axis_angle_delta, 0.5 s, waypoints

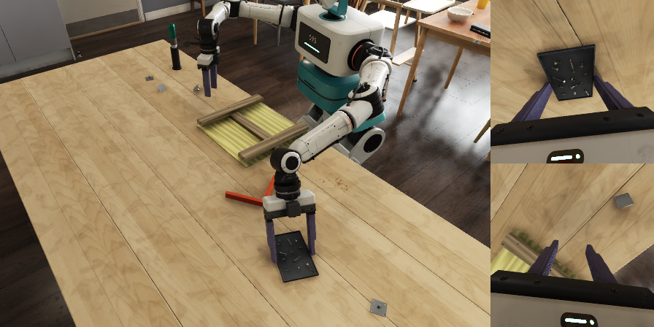R 505 -179 83, 1 0 -100, -67 -74 -1, 62. L 588 632 16, 10 44 -89, -98 21 0, 96. Base. Camera 950 1107 839, -32 -69 -65, -90 43 -1

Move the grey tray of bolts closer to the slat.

right position: 0.0 0.0 0.0; rotation: 0.63 -0.78 0.01 0.1
left position: -4.4 -5.3 3.2; rotation: 0.00 -0.05 -1.00 7.1; gripper: 8.6
base: 0.0 0.0 0.0
